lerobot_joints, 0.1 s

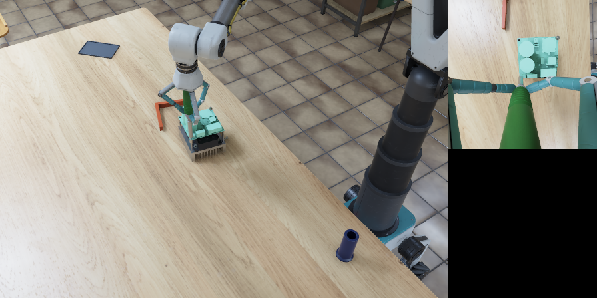R joints 68 50 -80 89 75 -86 -98, 601 -349 175, -4 -5 -100, -74 68 0, 21, tips 0 -18 165, 13 6 165, -16 8 166. Torso joints 487. Base. Camera 1096 591 1141, -38 -58 -72, -84 54 1
{"j1.pos": 68.0, "j2.pos": 50.0, "j3.pos": -80.0, "j4.pos": 89.3, "j5.pos": 75.0, "j6.pos": -86.1, "j7.pos": -98.2, "grip.pos": 12, "thumb_x.pos": 0.0, "thumb_y.pos": -18.3, "thumb_z.pos": 165.4, "index_x.pos": 13.4, "index_y.pos": 6.4, "index_z.pos": 164.9, "middle_x.pos": -16.1, "middle_y.pos": 7.7, "middle_z.pos": 166.2, "t1.pos": 487.1, "forward.pos": 0.0, "left.pos": 0.0, "turn_left.pos": 0.0}

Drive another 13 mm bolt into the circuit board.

{"j1.pos": 67.9, "j2.pos": 50.1, "j3.pos": -80.0, "j4.pos": 89.4, "j5.pos": 74.9, "j6.pos": -85.9, "j7.pos": -98.1, "grip.pos": 4, "thumb_x.pos": 0.0, "thumb_y.pos": -1.6, "thumb_z.pos": 156.1, "index_x.pos": -1.9, "index_y.pos": -2.2, "index_z.pos": 152.0, "middle_x.pos": 5.8, "middle_y.pos": -8.2, "middle_z.pos": 148.2, "t1.pos": 487.2, "forward.pos": 0.0, "left.pos": -0.2, "turn_left.pos": 0.0}
